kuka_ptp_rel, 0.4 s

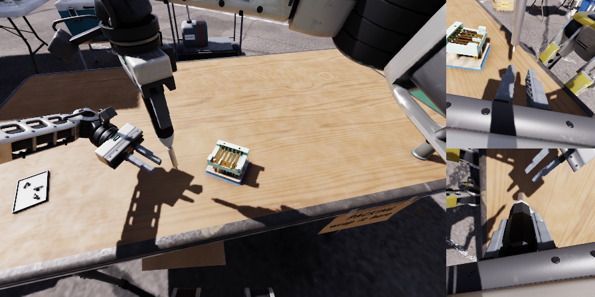R joints 103 -8 -86 73 -78 96 -42, 397 116 273, 0 -1 -100, 83 56 -1, 33. L joints 67 48 -95 67 -24 86 -118, 407 178 104, -41 -86 -30, -90 44 -3, 18. Torso joints 389. Base. Head 0 49. Camera 118 0 498, 66 0 -76, 0 -100 0

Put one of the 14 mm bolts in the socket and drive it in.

R: PTP_REL {A1 -0.83, A2 12.18, A3 0.01, A4 10.57, A5 -0.24, A6 0.35, A7 -1.61}
R: GRIP(0.0)
L: PTP_REL {A1 5.03, A2 11.00, A3 -0.55, A4 5.40, A5 -16.13, A6 -0.89, A7 -5.68}
L: GRIP(14.6)
